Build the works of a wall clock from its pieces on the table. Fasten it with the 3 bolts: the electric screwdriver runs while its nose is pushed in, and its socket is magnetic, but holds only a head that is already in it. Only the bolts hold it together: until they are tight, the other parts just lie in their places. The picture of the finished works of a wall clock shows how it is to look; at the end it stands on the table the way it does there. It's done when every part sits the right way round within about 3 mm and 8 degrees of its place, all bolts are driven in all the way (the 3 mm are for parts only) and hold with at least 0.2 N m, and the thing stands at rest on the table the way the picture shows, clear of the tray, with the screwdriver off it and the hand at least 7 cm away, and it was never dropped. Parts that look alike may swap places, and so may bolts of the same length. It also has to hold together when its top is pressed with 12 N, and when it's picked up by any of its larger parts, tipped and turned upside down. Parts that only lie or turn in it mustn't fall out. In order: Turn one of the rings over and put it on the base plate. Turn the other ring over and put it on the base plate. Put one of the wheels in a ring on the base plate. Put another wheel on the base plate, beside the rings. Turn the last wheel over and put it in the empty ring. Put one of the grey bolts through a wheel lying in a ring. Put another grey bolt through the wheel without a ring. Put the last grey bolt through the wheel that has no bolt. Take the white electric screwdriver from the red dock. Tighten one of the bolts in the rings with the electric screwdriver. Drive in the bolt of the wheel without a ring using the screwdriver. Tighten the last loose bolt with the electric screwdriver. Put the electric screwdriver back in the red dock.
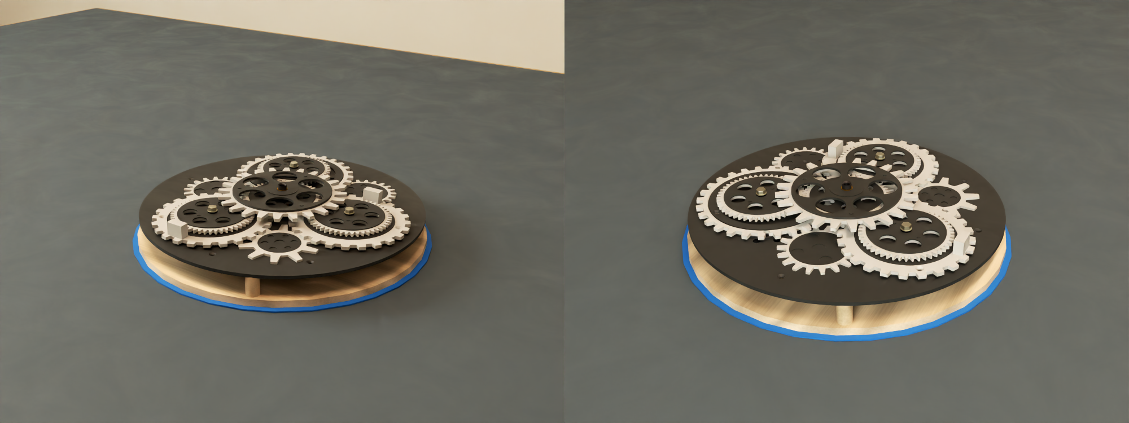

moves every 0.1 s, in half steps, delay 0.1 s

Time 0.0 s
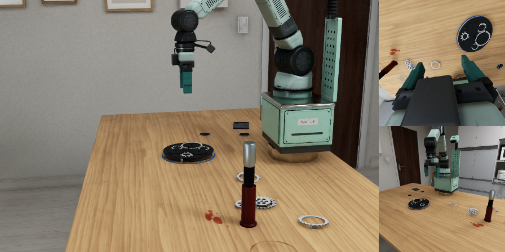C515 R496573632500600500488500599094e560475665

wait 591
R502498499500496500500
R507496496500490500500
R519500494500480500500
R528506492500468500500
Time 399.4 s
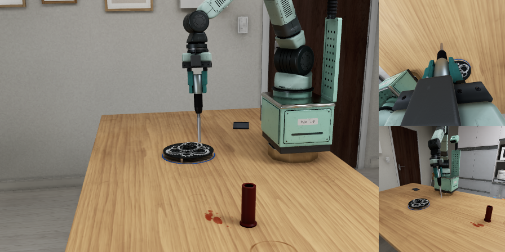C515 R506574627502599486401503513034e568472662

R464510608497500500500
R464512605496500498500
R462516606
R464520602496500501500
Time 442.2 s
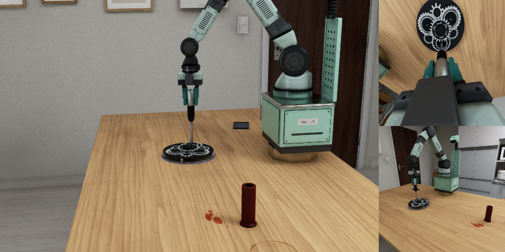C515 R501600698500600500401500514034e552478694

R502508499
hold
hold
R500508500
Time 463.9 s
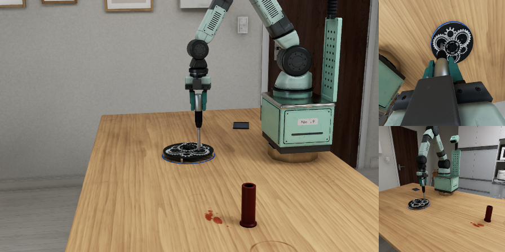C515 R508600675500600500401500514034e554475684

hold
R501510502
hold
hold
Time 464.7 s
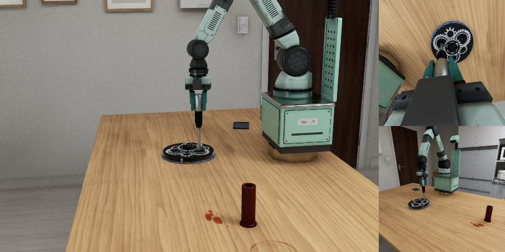C515 R508600675500600501401500514034e554475684

hold
hold
hold
hold
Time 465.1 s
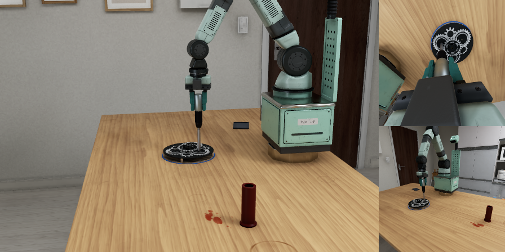C515 R508600675500600500401500514034e554475684

R502500499
R502490499
R503470495
R504448486
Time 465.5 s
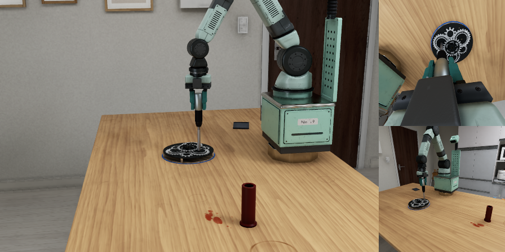C515 R508599675500600501401500514034e555475684

R508438464
R514440440
R516446420
R515454410
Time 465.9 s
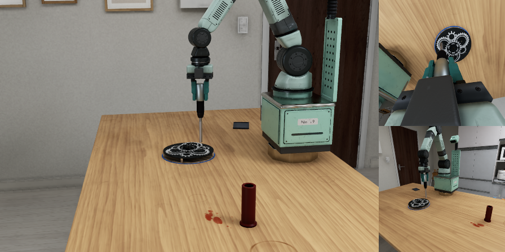C515 R510587668500600500401500514034e565470682

R517462403
R518468402
R520476401
R522478397
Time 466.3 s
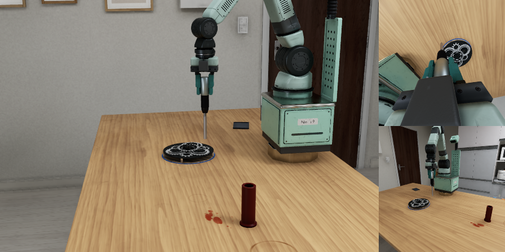C515 R514579647500600501401500514034e570468676

R523482398
R523484395
R523486398
R523486401
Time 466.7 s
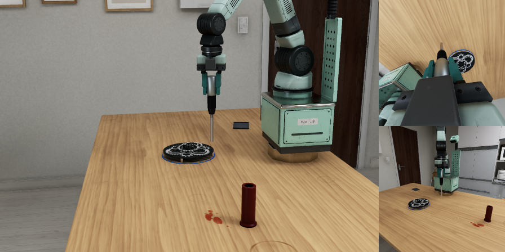C515 R519575624500600501401500514034e569470669

R523488398
R523490398
R522490399
R520490401
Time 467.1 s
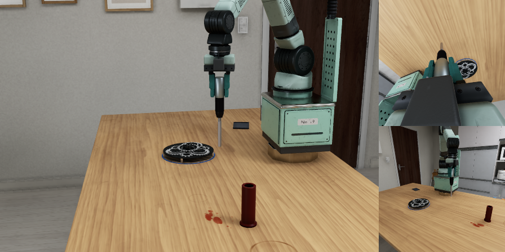C515 R524573602500600501401500514034e566473659

R521490402
R524492400
R524494400
R522496399
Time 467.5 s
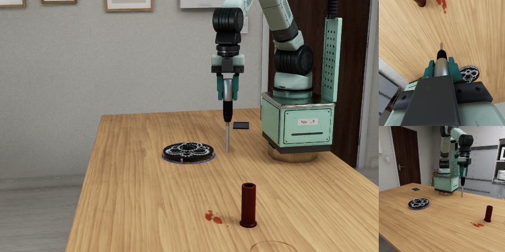C515 R529571580500600501401500514034e564480647

R520496398
R522498394
R520502398
R518504405
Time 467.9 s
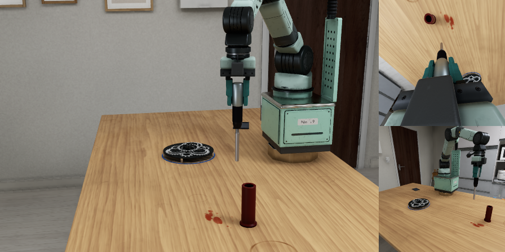C515 R534570558500600501401500514034e562491631

R516504412
R512506426
R510512447
R508516464
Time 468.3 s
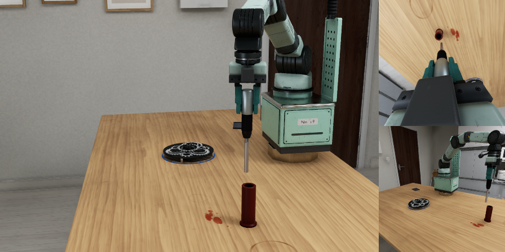C515 R538572539500600501401500514034e564507616

R504514480
R501510492
R500504497
hold
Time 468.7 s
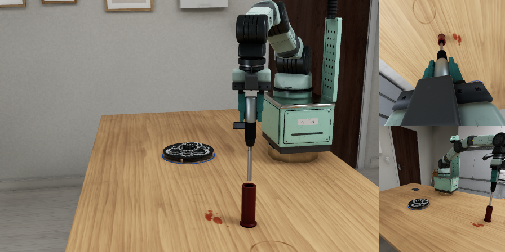C515 R539575534500600500401500514034e565514611

hold
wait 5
R498500501
R497502500
R497508500
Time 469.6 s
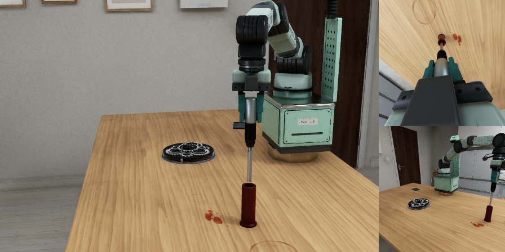C515 R539576534500600500401500514034e565514611

R499518498
R497530500
R498540501
R498546501
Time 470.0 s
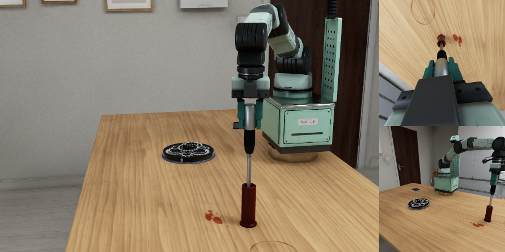C515 R539581533500600500401500514034e564515611

R500552500
R501552502
R503548500
R501542502
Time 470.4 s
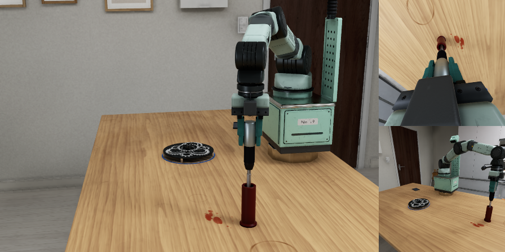C515 R539593534500600500401500514034e563518610

R500536500
R500530500
R500524500
R499518498
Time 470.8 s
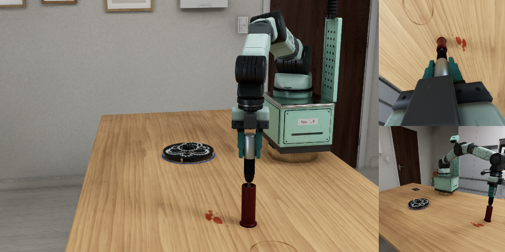C515 R539601534500600500401500514034e562521609

R499516498
R499512498
R498510501
R498508501
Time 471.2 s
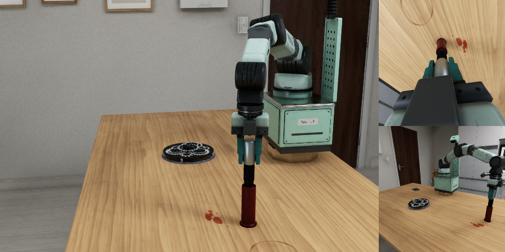C515 R539604533500600500401500514034e562523608

R500504500
R500502500
hold
hold
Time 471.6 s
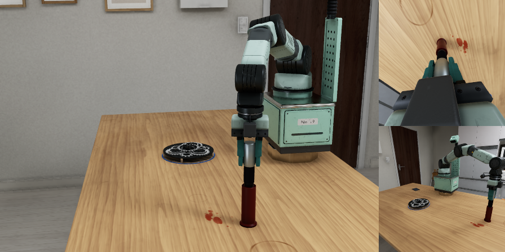C515 R539606533500600500401500514034e562523608

hold
hold
hold
R498500501500500500524
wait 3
R502500499
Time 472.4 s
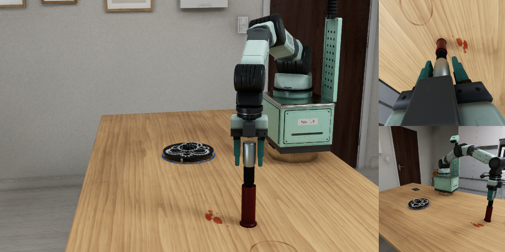C515 R539606534500600500401500514057e562523608

hold
hold
R500496500
R500488500
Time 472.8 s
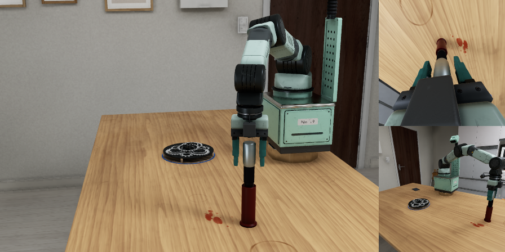C515 R539606533500600500401500514058e562523608

R500476500
R500464500
R499450498
R499440498
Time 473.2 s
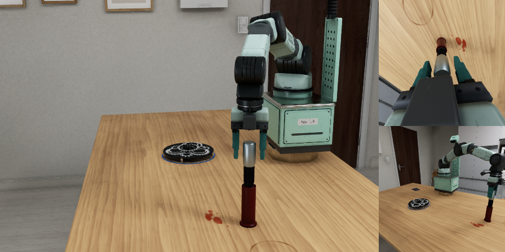C515 R539599533500600500401500514058e562521609

R500438500
R500444500
R502456499
R502474499
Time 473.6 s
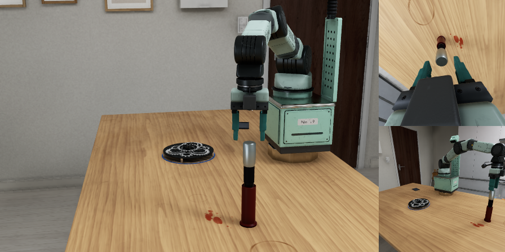C515 R538586533500600500401500514058e563517610

R500490500
hold
hold
hold
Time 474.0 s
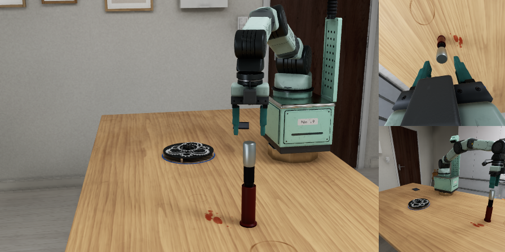C515 R539584533500600500401500514058e564516610

hold
hold
hold
hold
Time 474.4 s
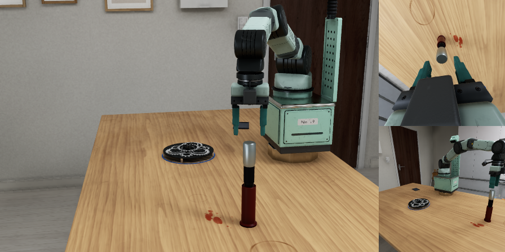C515 R539584533500600500401500514058e564516610

hold
hold
hold
hold
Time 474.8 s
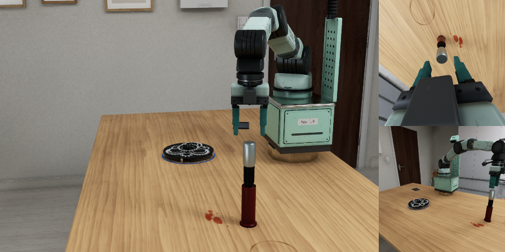C515 R539584533500600500401500514058e564516610

done
